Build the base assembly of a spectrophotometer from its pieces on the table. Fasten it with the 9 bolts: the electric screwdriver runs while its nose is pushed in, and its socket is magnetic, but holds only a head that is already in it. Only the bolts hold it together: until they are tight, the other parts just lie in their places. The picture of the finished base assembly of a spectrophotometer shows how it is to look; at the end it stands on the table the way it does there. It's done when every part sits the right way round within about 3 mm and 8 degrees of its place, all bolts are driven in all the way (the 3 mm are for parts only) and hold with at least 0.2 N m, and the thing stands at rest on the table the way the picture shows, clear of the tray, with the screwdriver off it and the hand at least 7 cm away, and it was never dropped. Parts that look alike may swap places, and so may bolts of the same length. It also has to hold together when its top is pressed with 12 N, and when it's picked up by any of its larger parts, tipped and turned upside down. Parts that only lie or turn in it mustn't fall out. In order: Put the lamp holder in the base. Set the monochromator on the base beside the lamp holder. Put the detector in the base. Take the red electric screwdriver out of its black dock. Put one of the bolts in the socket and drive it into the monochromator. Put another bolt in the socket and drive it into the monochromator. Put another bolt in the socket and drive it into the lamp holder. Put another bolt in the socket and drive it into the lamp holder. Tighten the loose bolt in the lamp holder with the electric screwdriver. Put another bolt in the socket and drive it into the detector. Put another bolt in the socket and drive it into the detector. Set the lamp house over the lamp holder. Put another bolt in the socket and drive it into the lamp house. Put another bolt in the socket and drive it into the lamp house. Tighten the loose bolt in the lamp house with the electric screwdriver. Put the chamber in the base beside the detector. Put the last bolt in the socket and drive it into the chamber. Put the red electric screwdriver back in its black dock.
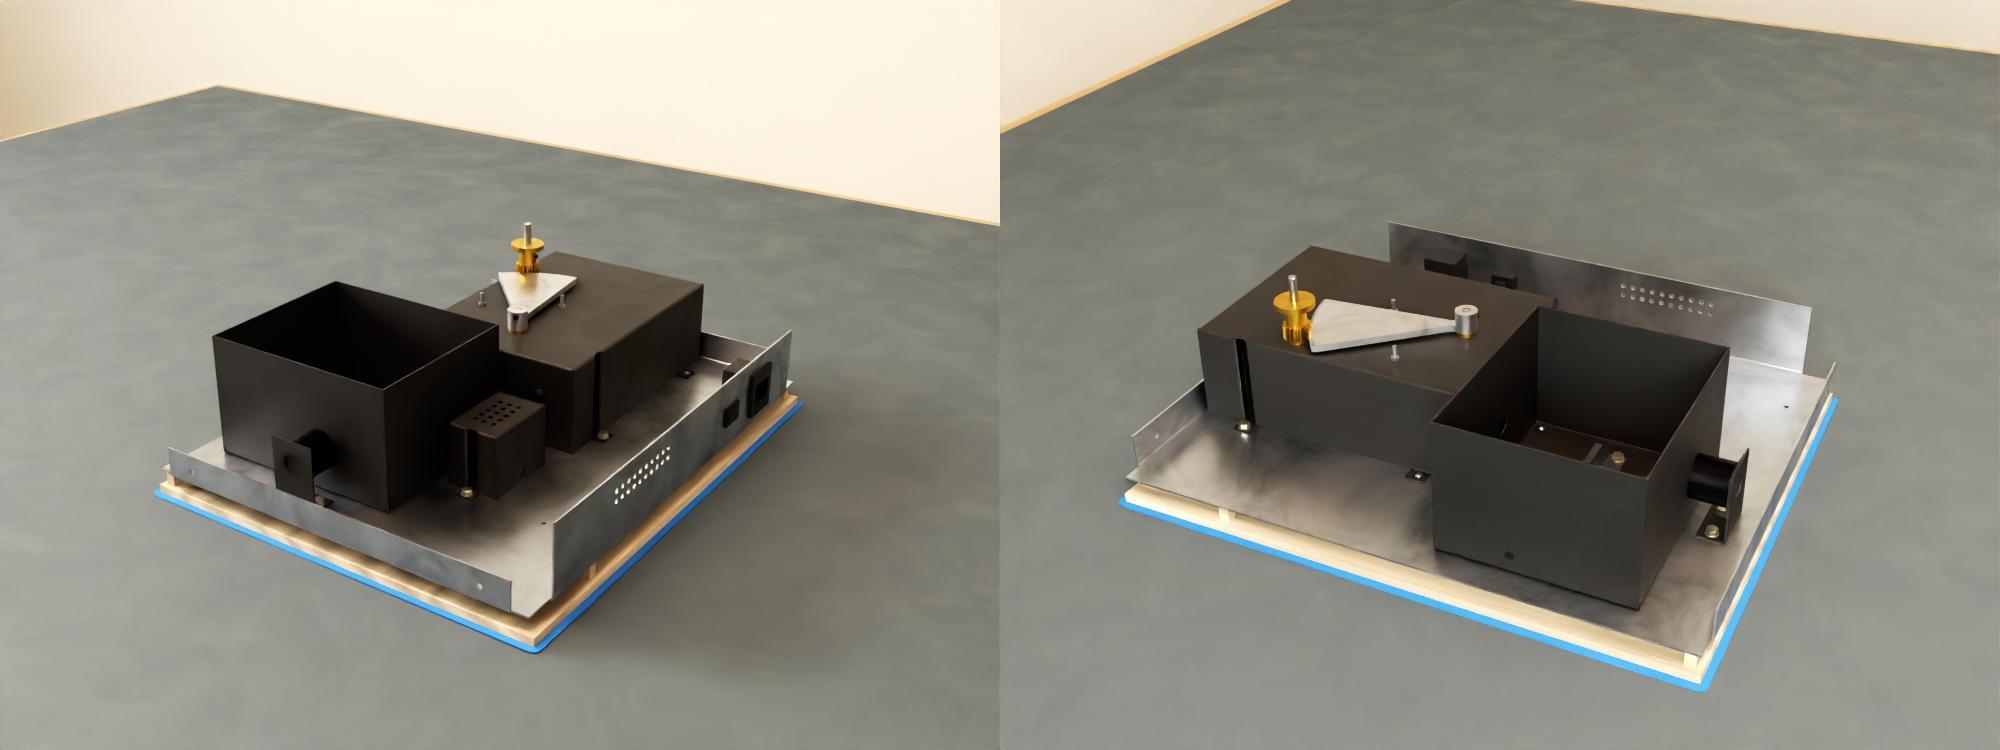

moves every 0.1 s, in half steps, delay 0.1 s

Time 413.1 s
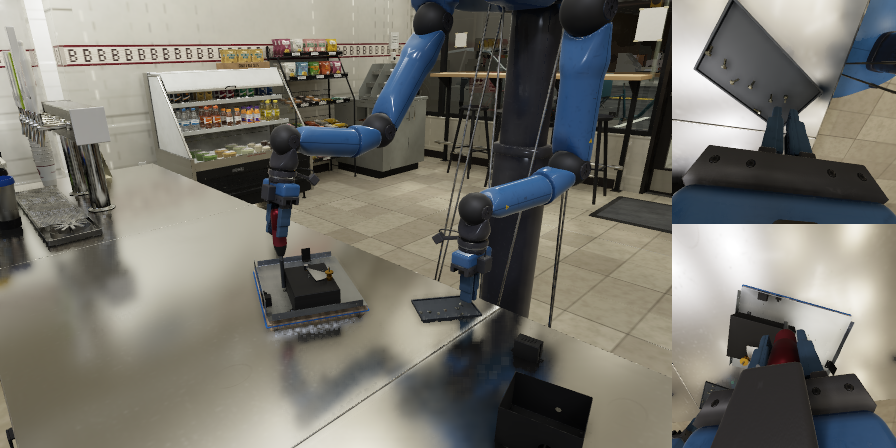C521 R458605511485598487435500576036e527551570 L576643490500600500577500564009e645570527

hold
R501500502
R501496502
R500494500
R500490500
R498492501
R497494502
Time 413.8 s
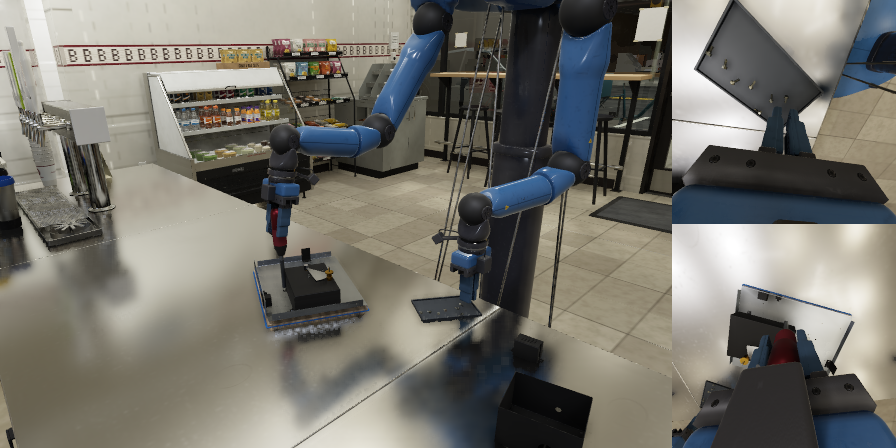C521 R458604511486598487435501576036e528551570 L575643490501600500577500564009e645570527

R498496501
hold
hold
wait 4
R500498500
R500500500
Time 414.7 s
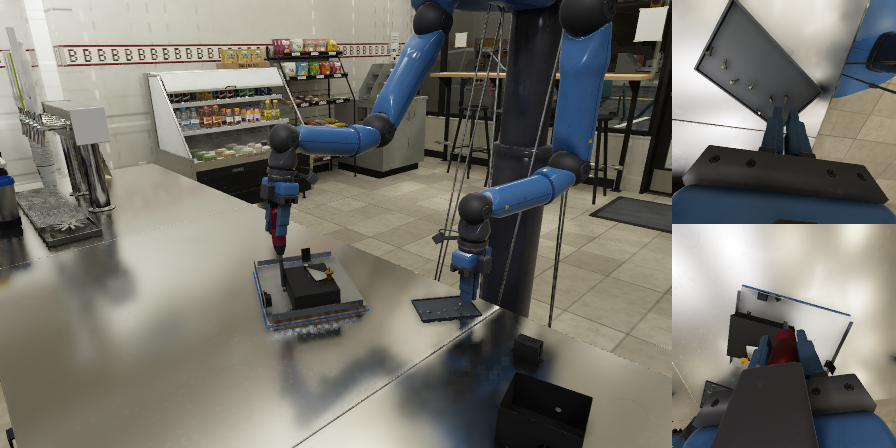C521 R458604511486598487435501576036e527551570 L576643490501600500577500564009e645570527

R502502499
R503504500
hold
hold
hold
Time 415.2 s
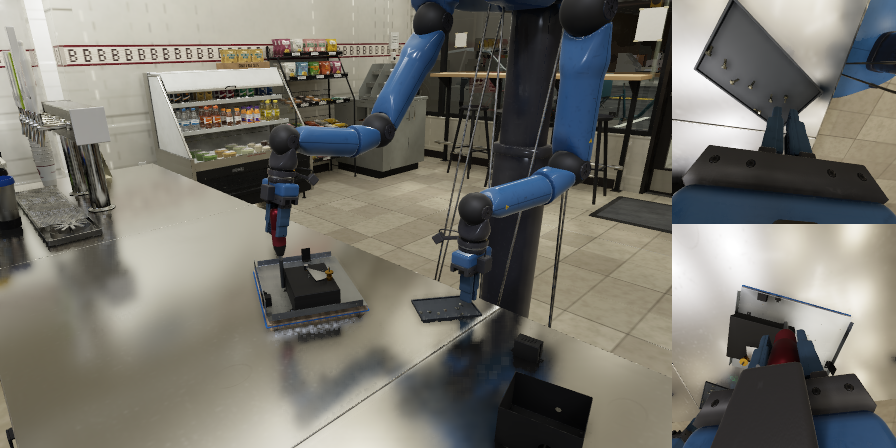C521 R458604511485598487435500576036e527551570 L576643490500600500577500564009e645570527

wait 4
R500500500
R500496500
R500494500
R500492500
hold
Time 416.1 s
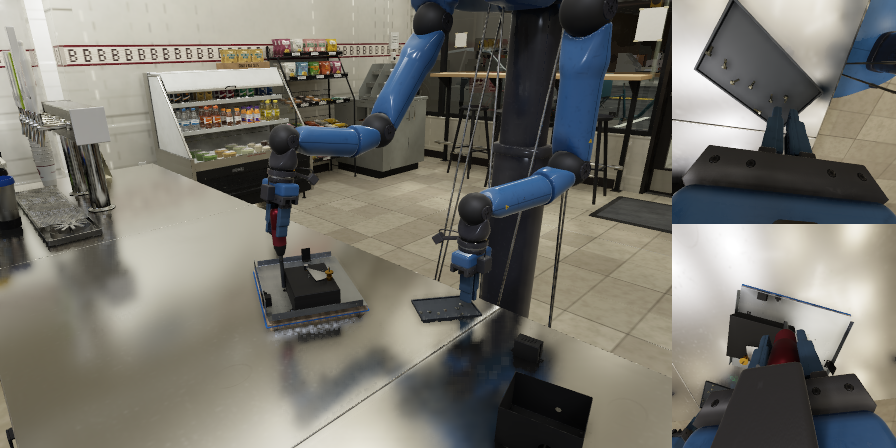C521 R458604511486598487435501576036e527551570 L575643490501600500577500564009e645570527

R503494500
hold
R502496499
hold
hold
hold
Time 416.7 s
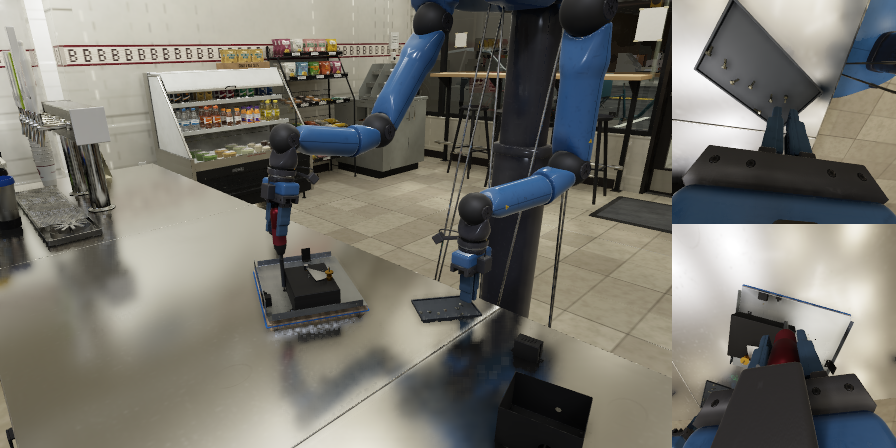C521 R458604511486598487435501576036e527551570 L575643490501600500577500564009e645570527

hold
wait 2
R501494502
R500490500
R499482498
R496476498
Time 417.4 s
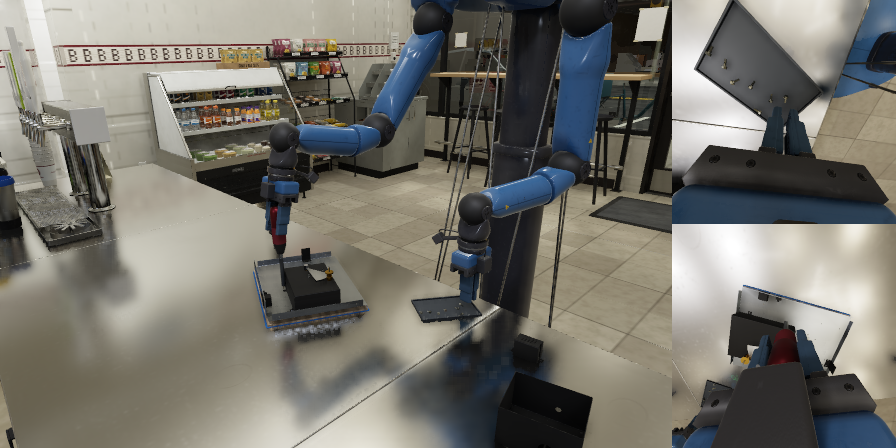C521 R458602511486598487435501576036e527550570 L576643490501600500577500564009e645570527

R494474499
R492472499502500499500
R493478498
R496486498
R500492500
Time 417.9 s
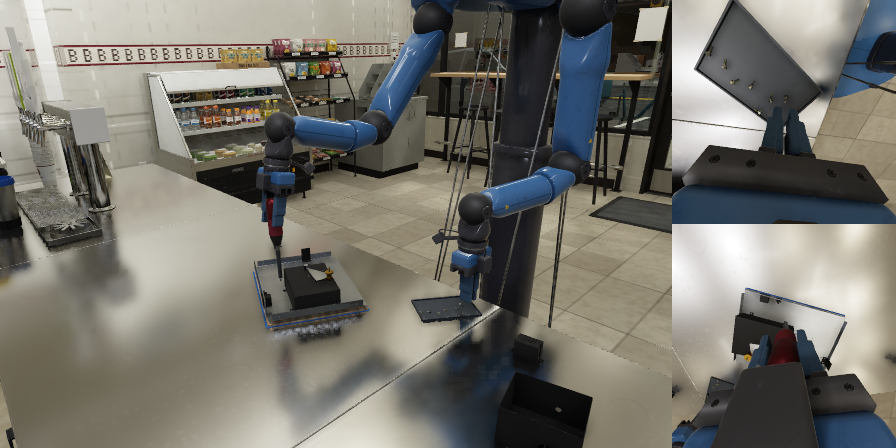C521 R456597510486598488435500576036e525548568 L575643490501600500577500564009e645570527

hold
hold
hold
hold
hold
hold
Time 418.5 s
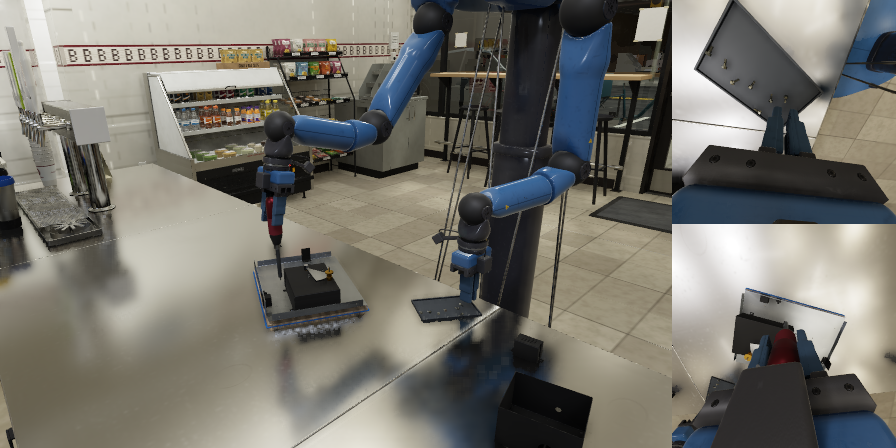C521 R456597510486598488435500576036e525548568 L576643490501600500577500564009e645570527

hold
hold
hold
hold
hold
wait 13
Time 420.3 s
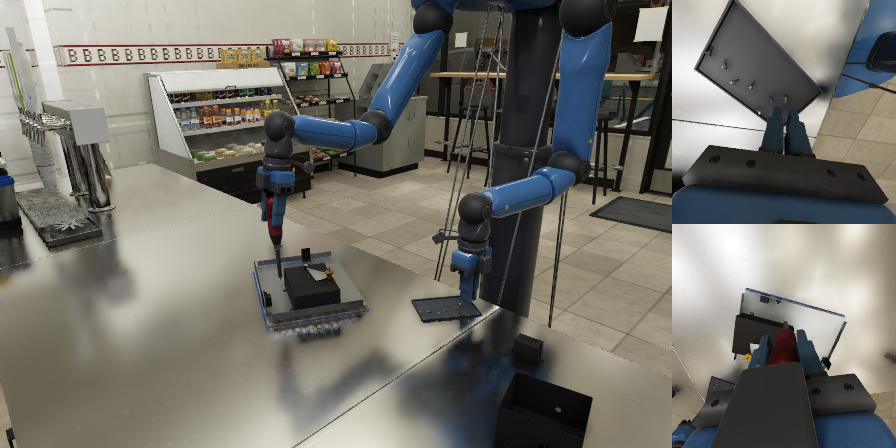C521 R456597510486598488435500576036e525548568 L576643490501600500577500564009e645570527

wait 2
R501502502
R504506502
R506512501
R506516501
R504518502
R504514502
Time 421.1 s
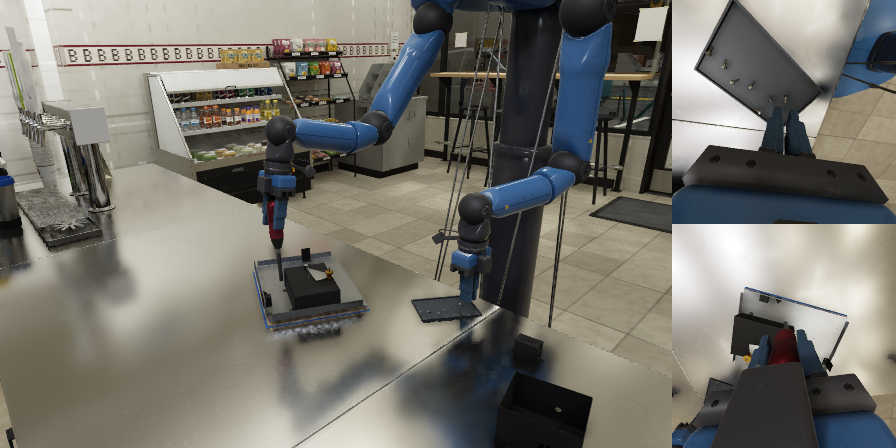C521 R457600510486598488435500576036e526549569 L576643490501600500577500564009e645570527

R503508500
R501504502
R501500502
hold
hold
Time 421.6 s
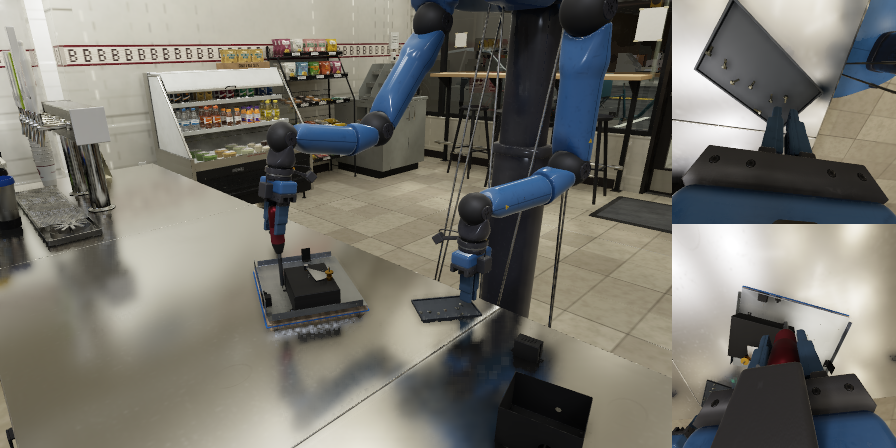C521 R457603510486598488435500576036e526549569 L576643490501600500577500564009e645570527

hold
hold
hold
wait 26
R503498500
R506498501
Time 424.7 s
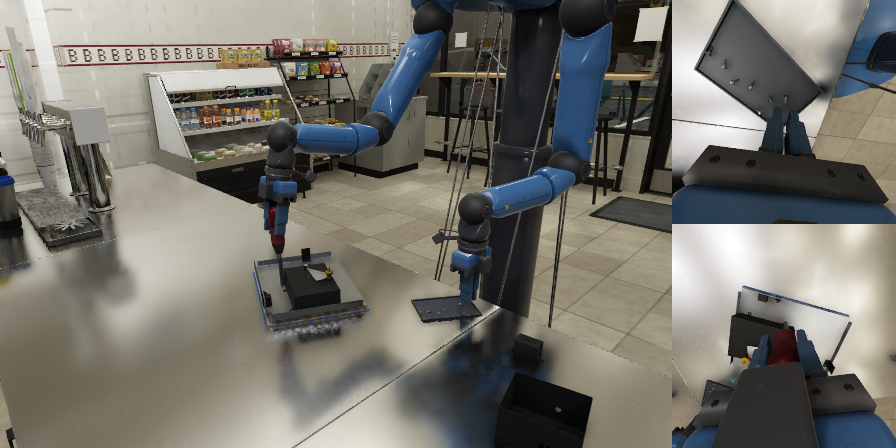C521 R457603510486598488435500576036e526549569 L576643490501600500577500564009e645570527

R506498501
R506498501
R503500500
R503502500
R501502502
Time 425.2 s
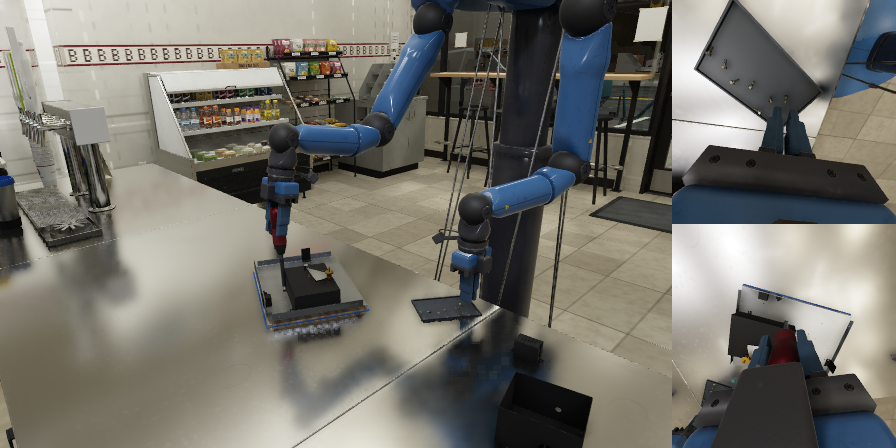C521 R458604510486598488435500576036e527550569 L576643490501600500577500564009e645570527

R501502502
R500502500
R500504500
hold
hold
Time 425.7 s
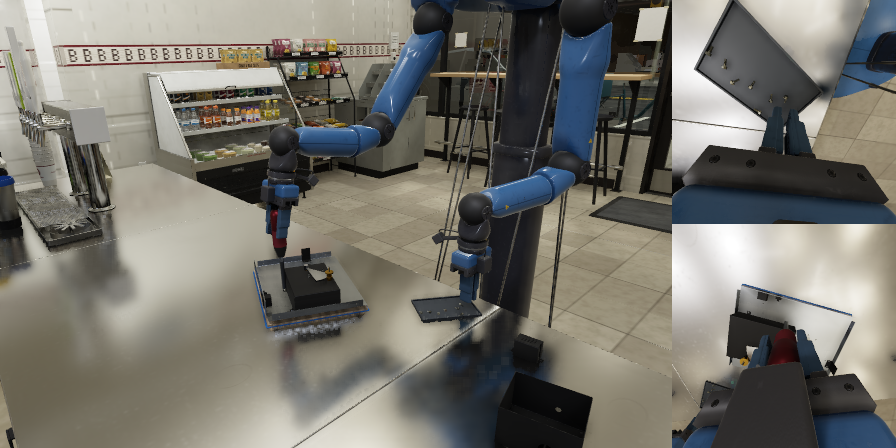C521 R458605510486598488435500576036e527550569 L576643490501600500577500564009e645570527

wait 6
R501498502
R501500502
R501504502
R502504499
R500506500
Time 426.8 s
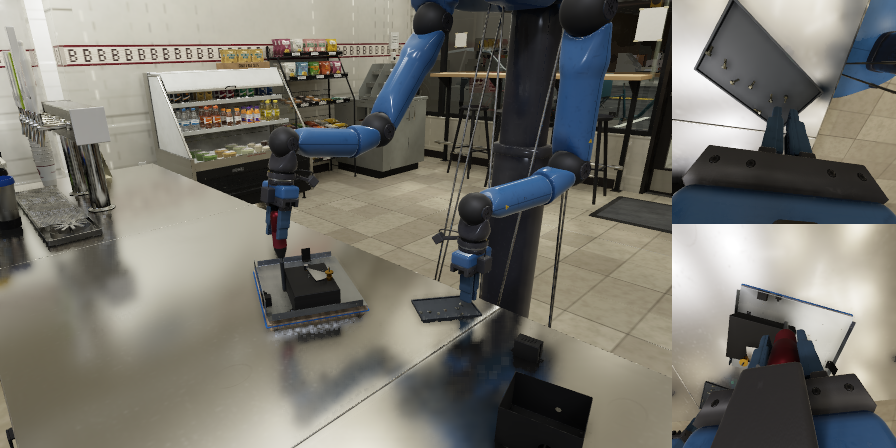C521 R458606510486598488435501576036e527550570 L576643490500600500577500564009e645570527

R501508502
R501508502
R500510500
hold
hold
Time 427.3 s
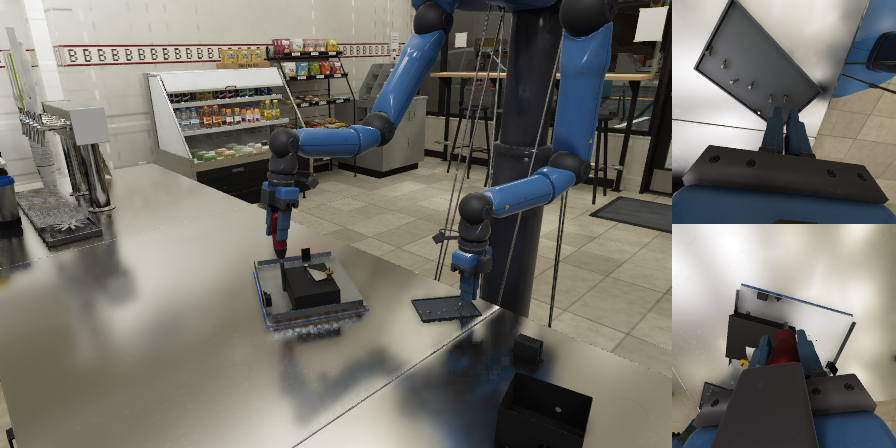C521 R458607510486598488435500576036e527550569 L576643490500600500577500564009e645570527

R503508500
hold
hold
hold
hold
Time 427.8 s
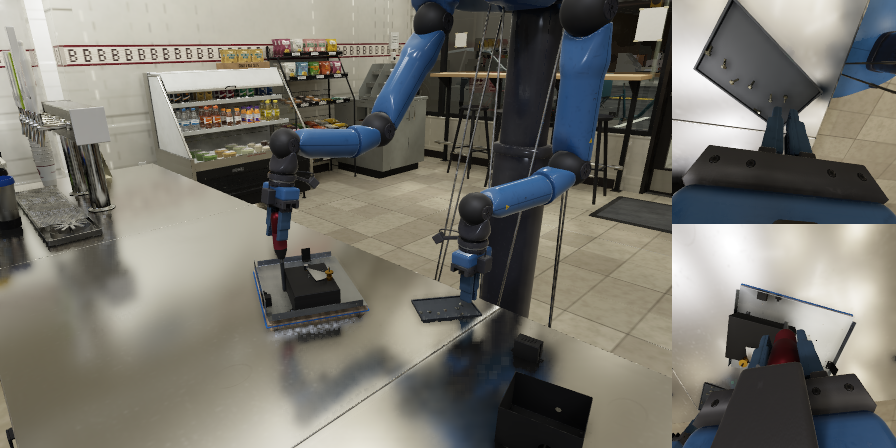C521 R458607510486598488435500576036e527550569 L576643490500600500577500564009e645570527

R501508502
hold
hold
R500508500
hold
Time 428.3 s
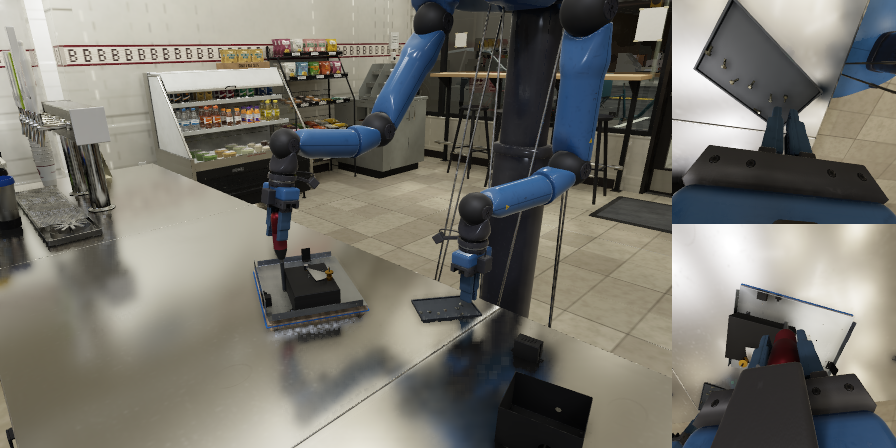C521 R458607510486598488435500576036e527550569 L576643490500600500577500564009e645570527

R501508502
hold
hold
R500508500
R501510502
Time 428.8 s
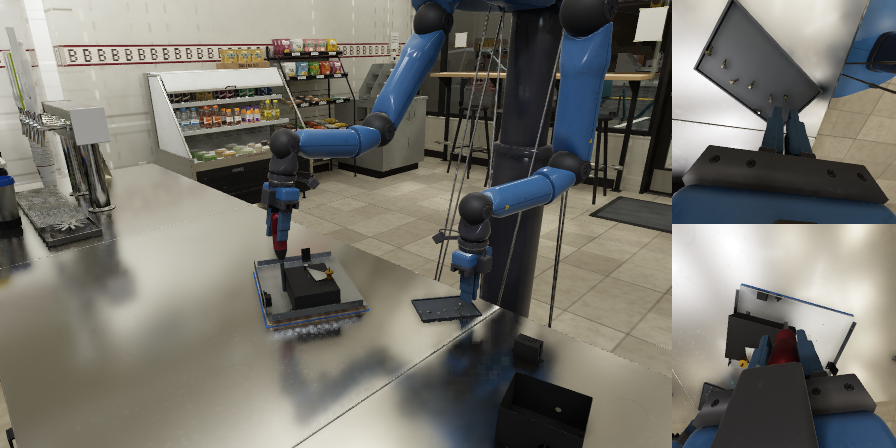C521 R458607510486598488435500576036e527550569 L576643490500600500577500564009e645570527

hold
hold
hold
hold
hold
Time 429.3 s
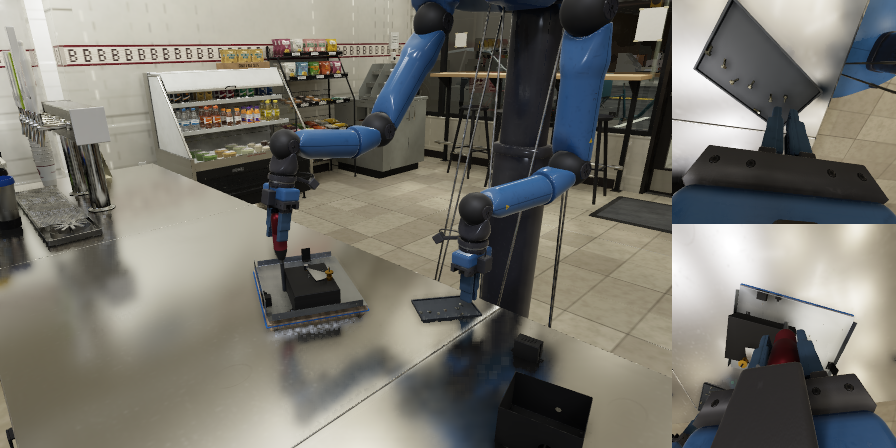C521 R458607510486598488435500576036e527550569 L576643490500600500577500564009e645570527

hold
hold
R500508500
hold
hold
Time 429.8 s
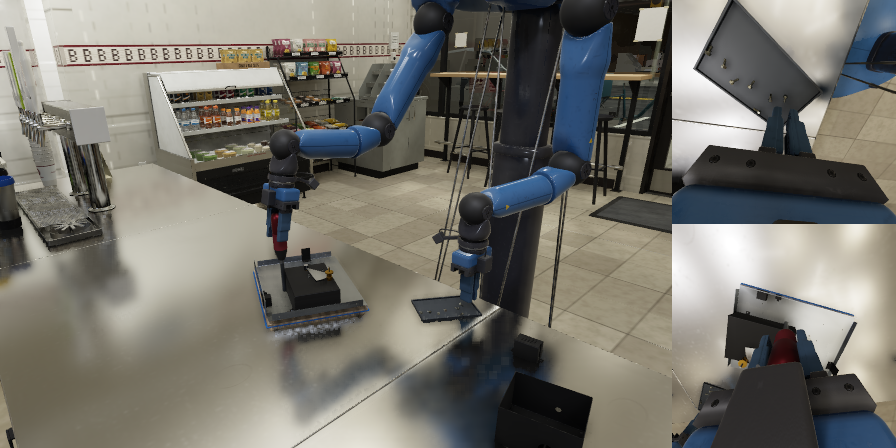C521 R458607510486598488435500576036e527550569 L576643490500600500577500564009e645570527

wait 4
R500504500
R500500500
R500498500
R500498500
hold
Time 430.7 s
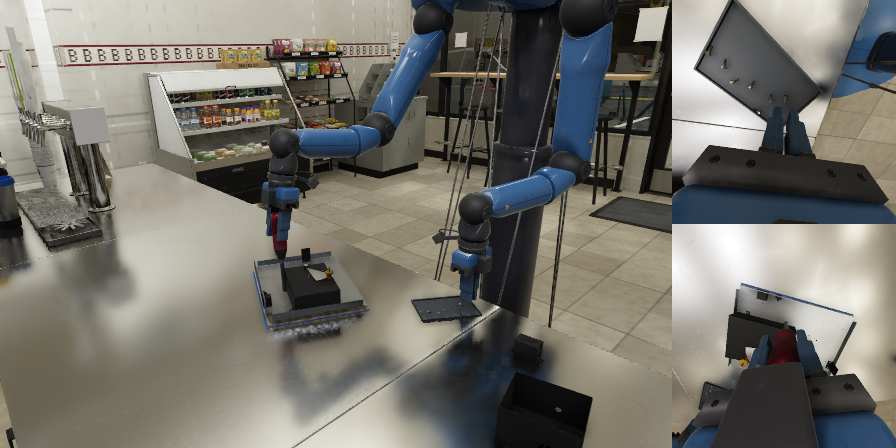C521 R458607510486598488435500576036e527550569 L576643490500600500577500564009e645570527

hold
hold
hold
hold
hold
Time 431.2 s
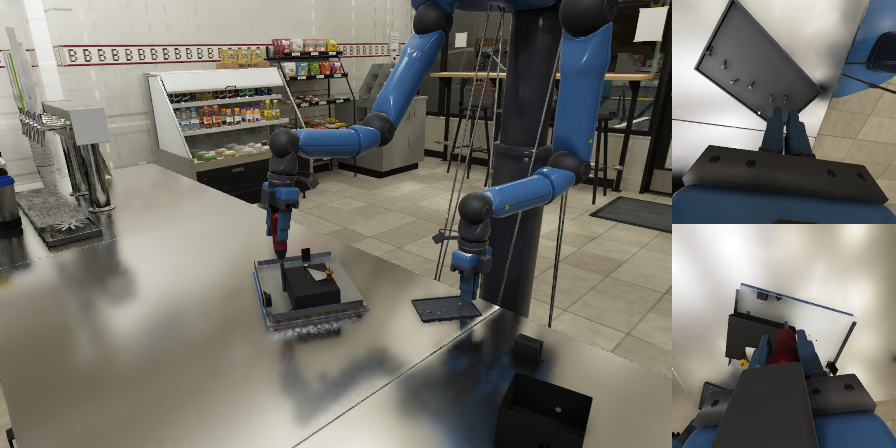C521 R458607510486598488435500576036e527550569 L576643490500600500577500564009e645570527

hold
hold
hold
hold
hold
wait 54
